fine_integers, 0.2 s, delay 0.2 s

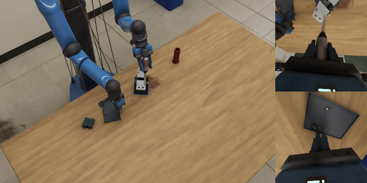R 524 -139 34, 0 9 -100, -100 -5 0, 6. L 531 58 253, 45 -12 -88, 26 96 0, 39. Base. Camera 1242 -577 1359, -45 37 -81, 64 77 -1
52440,-13888,3393,-22260,21273,956,631,53115,5812,25321,3545,26365,-889,3878,0,0,0

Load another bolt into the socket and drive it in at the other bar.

52441,-14525,2785,-22257,21273,954,830,53071,5815,25096,3548,26346,-911,95,3,-5,0
